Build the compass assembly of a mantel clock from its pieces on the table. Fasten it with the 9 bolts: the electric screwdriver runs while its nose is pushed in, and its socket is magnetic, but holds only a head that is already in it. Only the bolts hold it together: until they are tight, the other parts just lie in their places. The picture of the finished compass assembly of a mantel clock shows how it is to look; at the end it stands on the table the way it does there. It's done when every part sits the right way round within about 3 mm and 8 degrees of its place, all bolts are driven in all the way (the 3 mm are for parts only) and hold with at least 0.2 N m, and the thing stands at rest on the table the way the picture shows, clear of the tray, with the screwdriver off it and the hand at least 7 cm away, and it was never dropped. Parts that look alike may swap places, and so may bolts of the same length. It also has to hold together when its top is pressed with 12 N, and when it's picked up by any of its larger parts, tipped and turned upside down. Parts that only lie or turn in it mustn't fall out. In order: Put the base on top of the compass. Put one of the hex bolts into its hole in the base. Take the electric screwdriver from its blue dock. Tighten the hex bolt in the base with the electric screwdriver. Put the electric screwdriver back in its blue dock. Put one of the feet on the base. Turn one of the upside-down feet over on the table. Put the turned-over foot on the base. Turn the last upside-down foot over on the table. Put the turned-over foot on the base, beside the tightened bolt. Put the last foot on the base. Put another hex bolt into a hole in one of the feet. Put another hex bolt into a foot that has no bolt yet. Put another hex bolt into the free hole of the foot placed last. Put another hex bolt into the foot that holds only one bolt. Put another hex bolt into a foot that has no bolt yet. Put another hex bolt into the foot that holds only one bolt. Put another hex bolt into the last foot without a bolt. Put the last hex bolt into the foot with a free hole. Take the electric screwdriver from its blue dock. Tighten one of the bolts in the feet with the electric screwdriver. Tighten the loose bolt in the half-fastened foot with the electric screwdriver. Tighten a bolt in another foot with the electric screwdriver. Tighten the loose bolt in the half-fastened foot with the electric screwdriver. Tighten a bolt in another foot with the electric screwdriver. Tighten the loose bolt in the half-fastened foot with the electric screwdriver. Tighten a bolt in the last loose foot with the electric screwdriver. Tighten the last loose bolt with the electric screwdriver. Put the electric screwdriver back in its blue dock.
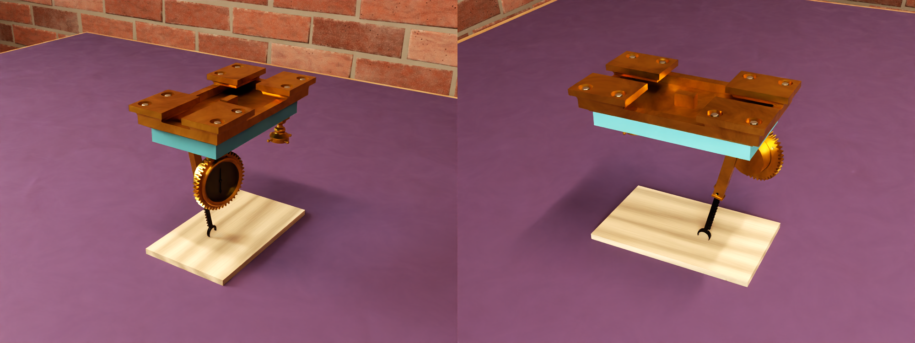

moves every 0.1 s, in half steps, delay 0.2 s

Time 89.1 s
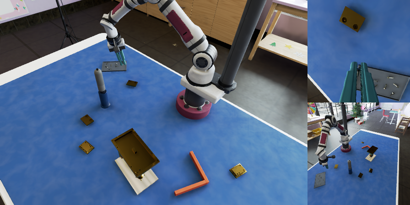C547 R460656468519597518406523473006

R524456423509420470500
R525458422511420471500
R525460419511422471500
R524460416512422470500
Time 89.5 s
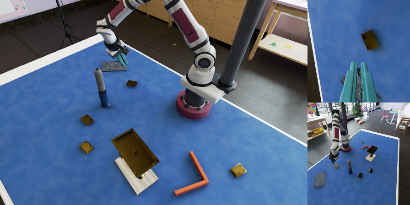C547 R465647451521590538442542430006

R525462414515422469500
R522464415516424470500
R519466417516426470500
R515468415518426471500
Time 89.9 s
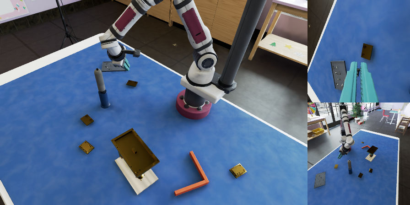C547 R471639434511581557497558418006

R514470410520426472500
R513474407524428473500
R512478409526430474500
R511484408528430475500
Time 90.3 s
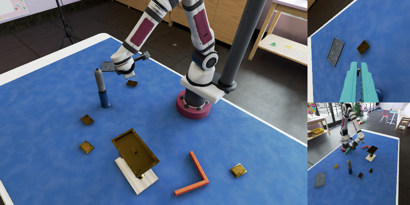C547 R474632415492571570548565441006

R512490401528430478500
R516494395530430479500
R518496391532432480500
R519496390534432483500
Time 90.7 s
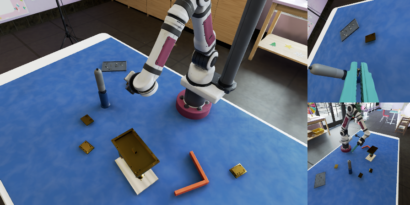C547 R478630395465558574577563488006

R518498388535434486500
R513498388536436487500
R509496388537438490500
R509494388536440494500
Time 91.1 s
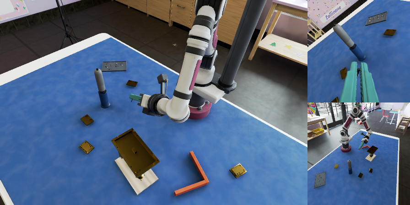C547 R482629373437545564577551540006

R512498387535442496500
R513502388536442499500
R515504389535444501500
R516506387533448504500
